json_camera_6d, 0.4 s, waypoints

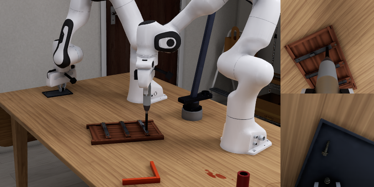R -443 -25 2525, -2 95 31, -60 23 -76, 2. L 29 -17 1873, 0 95 30, -18 30 -94, 32. Camera 774, 2 -95 -31
{"right": {"position": [-0.443, -0.025, 2.525], "rotation": [0.800, 0.196, -0.568, -0.600, 0.235, -0.764], "gripper": 0.002}, "left": {"position": [0.029, -0.017, 1.873], "rotation": [0.983, 0.052, -0.177, -0.185, 0.299, -0.936], "gripper": 0.032}}

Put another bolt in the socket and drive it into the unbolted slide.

{"right": {"position": [-0.443, -0.027, 2.525], "rotation": [0.791, 0.200, -0.579, -0.612, 0.232, -0.756], "gripper": 0.000}, "left": {"position": [0.027, -0.017, 1.873], "rotation": [0.983, 0.053, -0.177, -0.185, 0.299, -0.936], "gripper": 0.000}}
